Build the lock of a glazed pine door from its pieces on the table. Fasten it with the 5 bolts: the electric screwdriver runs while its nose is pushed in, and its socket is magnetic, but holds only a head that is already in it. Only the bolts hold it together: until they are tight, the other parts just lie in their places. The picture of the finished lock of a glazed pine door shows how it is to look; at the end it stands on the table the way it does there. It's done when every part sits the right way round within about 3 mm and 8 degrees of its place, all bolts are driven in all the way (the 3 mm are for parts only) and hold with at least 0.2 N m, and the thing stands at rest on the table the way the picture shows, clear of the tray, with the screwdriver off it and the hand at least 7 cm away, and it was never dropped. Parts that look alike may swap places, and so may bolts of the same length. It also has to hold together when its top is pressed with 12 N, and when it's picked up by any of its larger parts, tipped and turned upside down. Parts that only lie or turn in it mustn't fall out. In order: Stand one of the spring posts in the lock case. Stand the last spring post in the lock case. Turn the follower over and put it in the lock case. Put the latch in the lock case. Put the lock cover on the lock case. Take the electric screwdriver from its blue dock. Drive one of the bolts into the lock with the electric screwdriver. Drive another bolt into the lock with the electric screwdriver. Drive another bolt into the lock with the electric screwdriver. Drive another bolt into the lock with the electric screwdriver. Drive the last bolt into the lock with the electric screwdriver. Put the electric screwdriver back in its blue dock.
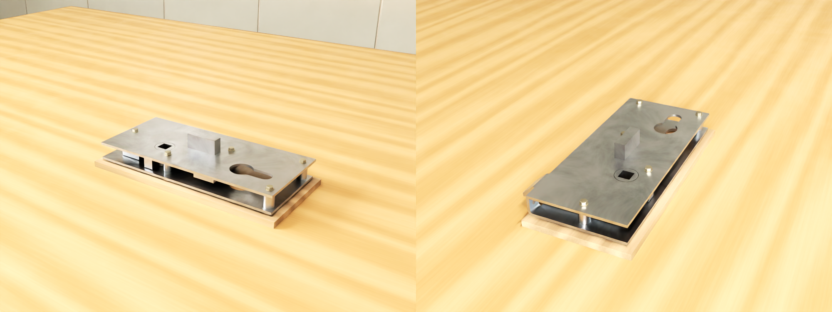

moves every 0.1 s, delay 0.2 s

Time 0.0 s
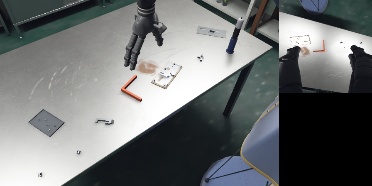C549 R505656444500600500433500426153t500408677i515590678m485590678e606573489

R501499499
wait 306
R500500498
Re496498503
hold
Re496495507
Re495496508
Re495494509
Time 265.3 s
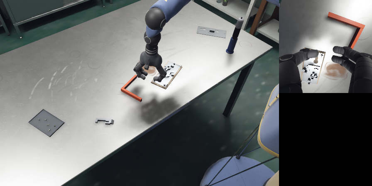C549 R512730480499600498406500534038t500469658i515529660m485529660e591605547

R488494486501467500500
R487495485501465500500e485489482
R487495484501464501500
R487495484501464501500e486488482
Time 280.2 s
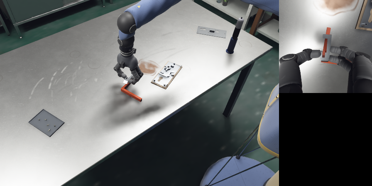C549 R484735484501600500585499448022t500476658i515520660m485520660e575613532

hold
R501499499500500500500
R501498499
hold
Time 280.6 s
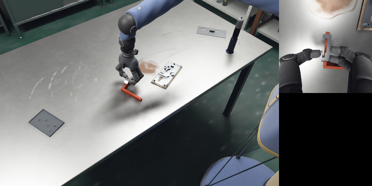C549 R485739486501600500582500443022t500476658i515520660m485520660e576616533

hold
hold
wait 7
R500499499501500500500
R500501498502500500500
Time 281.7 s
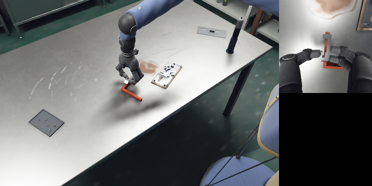C549 R485739486501600500582499443022t500476658i515520660m485520660e576616533

R499502498
R500503498501500499500
R501502499
R501501499
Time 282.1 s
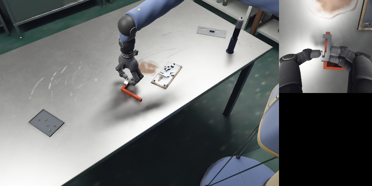C549 R485740486501600502582500443022t500476658i515520660m485520660e575616532

R500500499
R500501499
hold
R500498499
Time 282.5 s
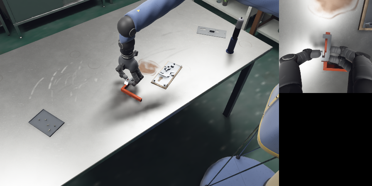C549 R485741486501600502582500443022t500476658i515520660m485520660e574617531

hold
hold
hold
hold
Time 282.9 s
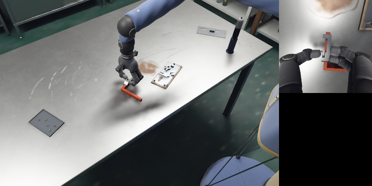C549 R485741486501600502582500443022t500476658i515520660m485520659e574617531

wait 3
R501499499t500506498i500495498m500494498
Rt500501499i500499499m500499499
Rt500499500i500501500m500501500
Rt500498500i500502500m500502500
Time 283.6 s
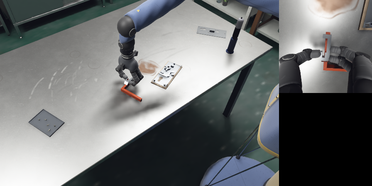C549 R485741486501600502582500443023t500475658i515521660m485520660e574617531

Rt500497500i500503500m500503500
Rt500495501i500506500m500506500
Rt500494500i500507500m500507500
Rt500497500
hold
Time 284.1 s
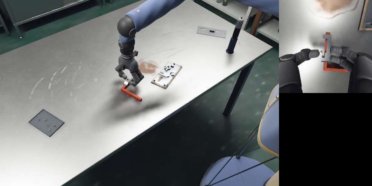C549 R485741486501600502582500443033t500471659i515526660m485525660e574617531

hold
R500497498
R500493498e499494498
R500488499e499486497
R501484499e500481496
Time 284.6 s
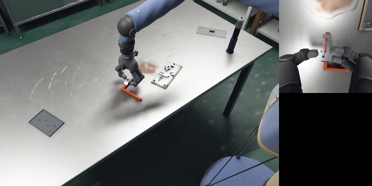C549 R485741486501600502582500443038t500469659i515529660m485529660e574617531

R501485499
R500491499
hold
R500499499
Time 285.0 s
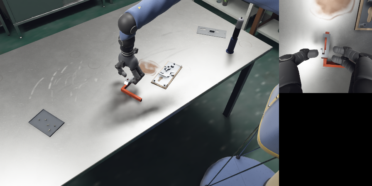C549 R485735486501600502582500443038t500469659i515529660m485529660e574610530

hold
hold
hold
hold
hold
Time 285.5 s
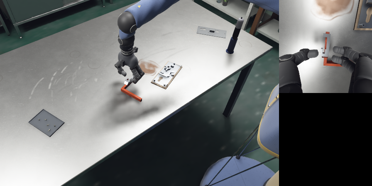C549 R485735486501600502582500443038t500469659i515529660m485529660e574609530

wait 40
R501493499
R501485499
R500479499
R500478498
R501484498
hold
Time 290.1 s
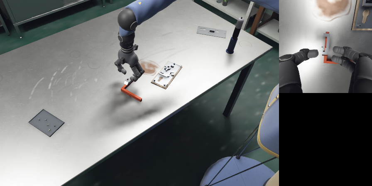C549 R485730486501600502582500443038t500469659i515529660m485529660e575606531

hold
hold
hold
hold
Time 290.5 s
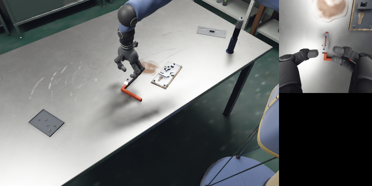C549 R485726486501600502582500443038t500469659i515529660m485529660e576604531

Rt500499501i500501501m500502501
Rt500489510i500512510m500512510
Rt500469519i500533519m500533519
Rt500454517i500549516m500549517
Rt500459508i500541507m500541508
hold
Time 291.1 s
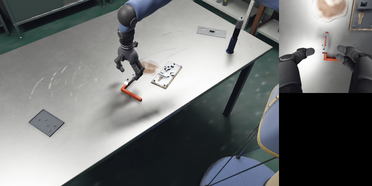C549 R485726486501600502582500443067t500455670i515544672m485544672e576604531

Rt500485497i500513498m500512498
hold
hold
hold
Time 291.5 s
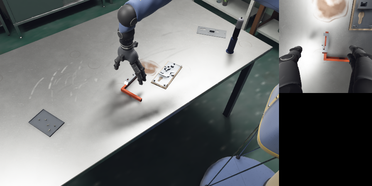C549 R485726486501600502582500443151t500413678i515586679m485586679e576604531

Rt500501500i500499500
Rt500510500i500490500m500492499
Rt500513500i500488500m500489499
Rt500511500i500489500m500489500
Rt500508500i500489500m500489500
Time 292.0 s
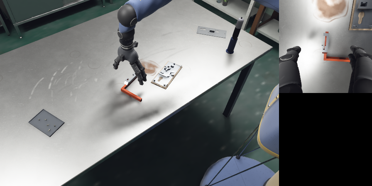C549 R485726486501600502582500443153t500412677i515587678m485587679e576604531

Rt500506500i500489500m500488500
Rt500506500i500489500m500489500
Rt500506500i500489500m500489500
Rt500507500i500489500m500488500
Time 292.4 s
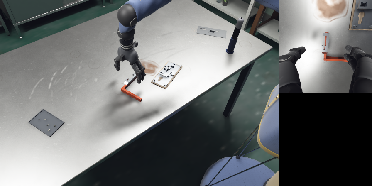C549 R485726486501600502582500443127t500424677i515573678m485574678e576604531

Rt500507500i500489500m500488500
Rt500508500i500489500m500488500
Rt500509500i500488500m500488500
Rt500509500i500488500m500488500
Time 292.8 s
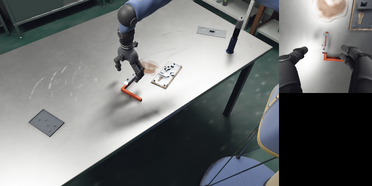C549 R485726486501600502582500443105t500432677i515559678m485559678e576604531

Rt500509500i500488500m500488500
Rt500509500i500488500m500488500
Rt500509500i500488500m500488500
Rt500511500i500489500m500489500
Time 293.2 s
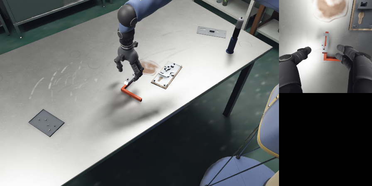C549 R485726486501600502582500443077t500444677i515543678m485543678e576604531

Rt500512500i500494500m500494500
Rt500512500i500496500m500497500
Rt500513500
Rt500504499i500495499m500496499
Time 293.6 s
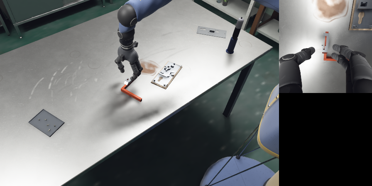C549 R485726486501600502582500443051t500457677i515530678m485530678e576604531

Rt500512496i500489497m500489497
Rt500518493i500484495m500484495
R500500500496502503500t500513496i500490497m500490497
R500502500491505506500t500494503i500509502m500509502e519513526
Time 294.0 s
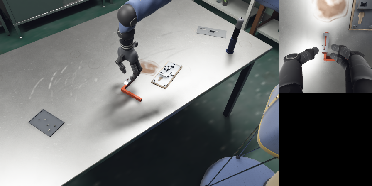C549 R485726486501600502582500443038t500467677i515527678m485527678e576604531

R501504502486508509500t500489505i500513504m500513504
R501506502481511512500
R501508502477512513500
R501509502476512513500
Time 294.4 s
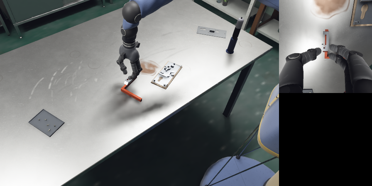C549 R484727486494599490578499437029t500473675i515524677m485524677e583609541

R501507501477510511500
R501504501479509510500
R500500500483507508500e537535522
R500498500486505506500
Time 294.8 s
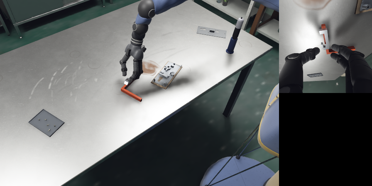C549 R484730486476591466568491427035t500470677i515528678m485528678e604628560

R501497499490503504500
hold
hold
hold
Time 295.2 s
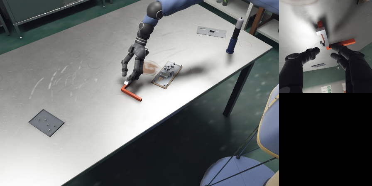C549 R484730486464578449563480425035t500470677i515528678m485528678e616639567

hold
hold
R500499499
hold
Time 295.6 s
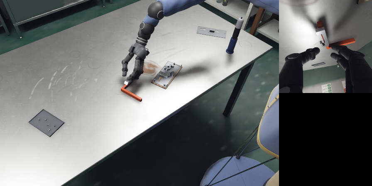C549 R484730486463577448562479425035t500470677i515528678m485528678e617639567

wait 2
R501503499
R501510499
R500514499
R500512499
R500507499
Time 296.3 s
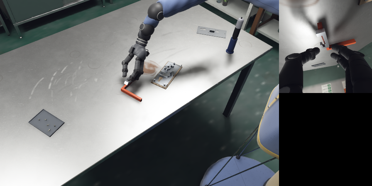C549 R484732486463576447562479425035t500470677i515528678m485528678e617641567

hold
hold
Rt500505500i500495500m500495500
R501499499t500512500i500488500m500488500
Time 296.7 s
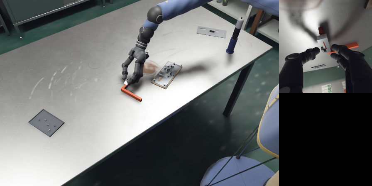C549 R483736486463576447563479425035t500470677i515528678m485528678e617643567

Rt500512500i500487500m500488500
Rt500502499i500498499m500498499
Rt500504497i500496497m500499498
Rt500508496i500492496m500497498
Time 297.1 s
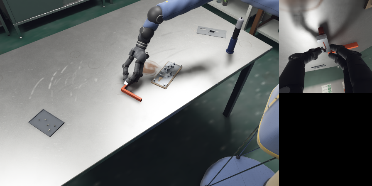C549 R484736486463576447562479425020t500478677i515521679m485519678e617643567

Rt500510496i500491497m500494498
Rt500510497i500490497
Ri500489497
Ri500488496m500497499
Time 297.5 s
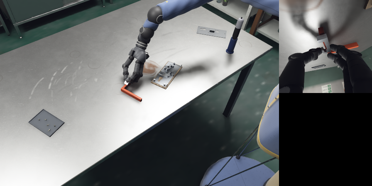C549 R484737486463576447562479425017t500480675i515522678m485516676e617643567

hold
Ri500487496
Rt500509497
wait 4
R500495499
R501488499
R506482501502496500500
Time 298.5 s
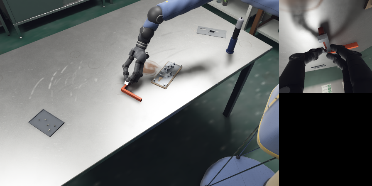C549 R484737486463576447562479425015t500480676i515522678m485514676e617643567

R516482506504489499500
R526484510506482498500
R536486513508475498500e496463499
R540487514508471498500
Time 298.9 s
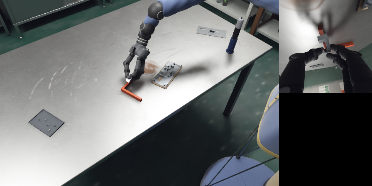C549 R486732487465577447566480427015t500480676i515522678m485514676e618638568

R543489515507469497500
R545494516506467497500
R545495517504467497500
R545497516502467496500e480464484
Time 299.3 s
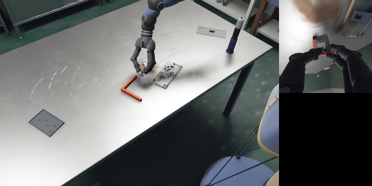C549 R502727493486583447587485454015t500480676i515522678m485513676e617623567

R545499515501467495500
R545500515499467495500t500508497i500486495
R545502515497468495500
R542504514496470495500
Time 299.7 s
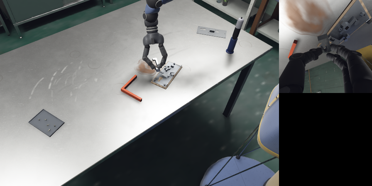C549 R524726502517586451598483504015t500481676i515522679m485513675e612608563

R538506513495472495500e468479471
R533506511495475495500
R528505510496479495500
R522505507497484496500
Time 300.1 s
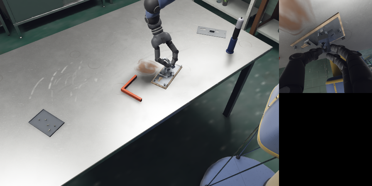C549 R543728509541581458586480546014t500481676i515522678m485512675e603598555

R513510503498491497500
R506510501500496498500
R502506500
R501501499500499500500
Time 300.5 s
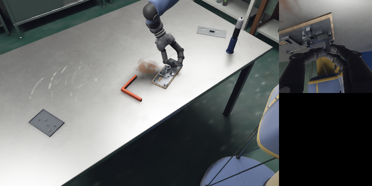C549 R552731512553577465573479565014t500481676i515522678m485512675e596595548

hold
hold
R500498499501500500500
hold
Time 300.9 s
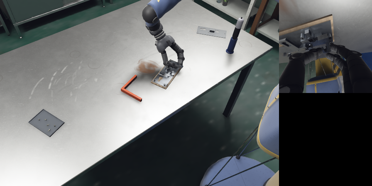C549 R553734513555576466571479567014t500481676i515522678m485512675e594596547

Rm500500501
hold
hold
hold
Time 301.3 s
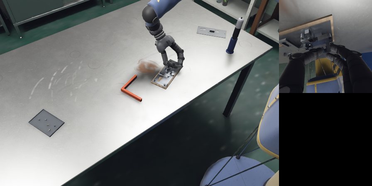C549 R552734513555576466571478567014t500481676i515522678m485512675e594595547

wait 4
Ri500485495
hold
hold
hold
Rt500508498
hold
Ri500486495
Rt500509497
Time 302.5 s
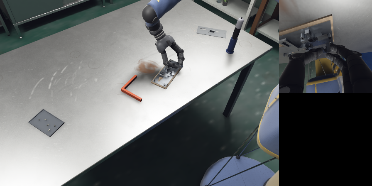C549 R552734513555576466571478567014t500480676i515522678m485512676e594595547

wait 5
R501499498501500500500
R500500498503499497500
R499501498505498496500
R498502498
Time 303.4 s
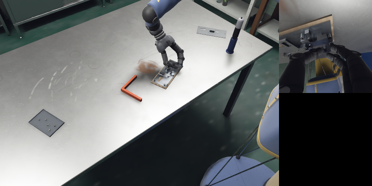C549 R552734513555576466571478567015t500480676i515521678m485512676e594595547

R500501498
hold
R501499499
hold
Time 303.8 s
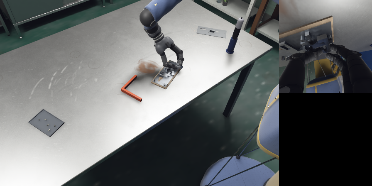C549 R552735513558576470569473567015t500480676i515521678m485512676e590596543

hold
hold
hold
hold
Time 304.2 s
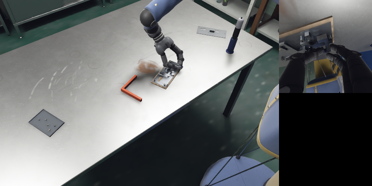C549 R552735513558576471569473567015t500480676i515521678m485512676e590596542

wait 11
R501499499
R501502499
R501503499
R500502499t500508497m500499499
hold
R500500499
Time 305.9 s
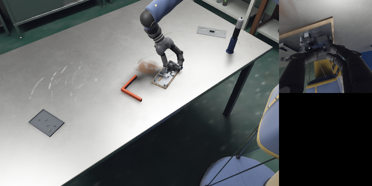C549 R552736513558576471569473567015t500480676i515521678m485512676e589597543

R500500499i500487495
hold
R501498499i500486495
hold
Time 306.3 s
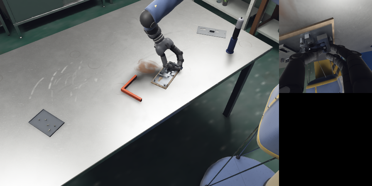C549 R552737513558576470569473567014t500480676i515522678m485511675e589597543

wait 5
R500499499t500507498i500488496
Rt500503499i500495498
Rt500499500i500501500
Rt500498500i500502500m500502500
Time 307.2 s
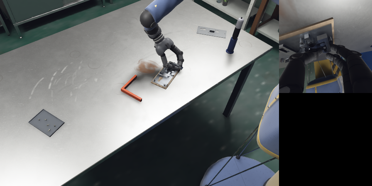C549 R552737513558576471569473567014t500480676i515522678m485511675e589597543

Rt500496500i500502500m500504500
Rt500496500i500503500m500505500
Rt500496500i500501499
Rt500496501
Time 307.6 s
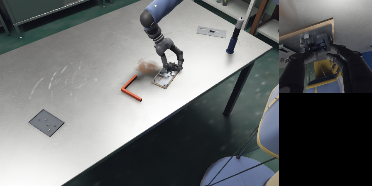C549 R552737513558576471569473567017t500479676i515524679m485513675e589597543

Rt500496501
R501495498t500496501
R501490498t500496501i500500501
R500485499m500503501
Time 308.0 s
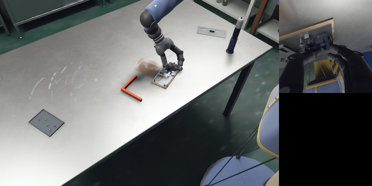C549 R552737513558576471569473567022t500476676i515525678m485516675e589597543

R500484499t500501500i500499500m500505502
R501488499t500501500m500506502
R500494499500500499500m500505502
R500498499
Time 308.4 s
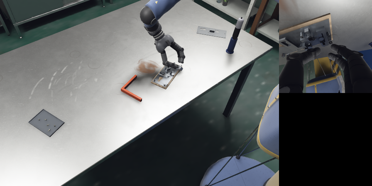C549 R552731513558576471569473567026t500474677i515525678m485520676e591593543

Rm500502501
hold
hold
hold
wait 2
